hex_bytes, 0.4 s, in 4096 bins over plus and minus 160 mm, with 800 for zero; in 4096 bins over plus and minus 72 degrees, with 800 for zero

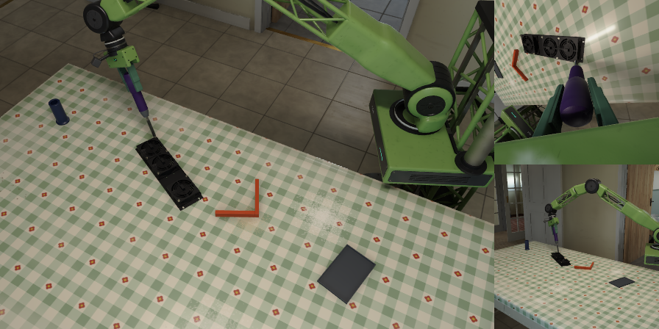R -361 906 1034, 27 89 -37, -75 44 50, 37. Base. Camera 1084, 0 78 63, 100 0 0

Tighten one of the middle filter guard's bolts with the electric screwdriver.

7FF80B7C7800800800BC5800800800
